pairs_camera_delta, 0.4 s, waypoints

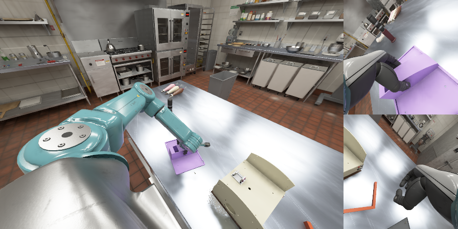R 516 331 256, 0 78 62, 78 -39 49, 2, tips 18 34 106, 18 60 108, 6 44 74. L 64 205 682, -1 78 62, 33 59 -74, 38, tips 15 -19 124, 21 -72 125, 4 -72 125. Base. Head 51 38. Camera 626, 0 -78 -62

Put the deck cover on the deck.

R: position x=+0 y=+0 z=+0 grip=-1 thumb thumb_x=+0 thumb_y=+1 thumb_z=+1 index index_x=+0 index_y=+0 index_z=+0 middle middle_x=+0 middle_y=+0 middle_z=-1 | L: position x=+1 y=-22 z=-18 rotation rx=-0.1 ry=+0.1 rz=+0.0 grip=-15 thumb thumb_x=+2 thumb_y=-23 thumb_z=-6 index index_x=-1 index_y=+16 index_z=-4 middle middle_x=+0 middle_y=+8 middle_z=-2 | base forward=+0 left=+0 turn_left=+0.0
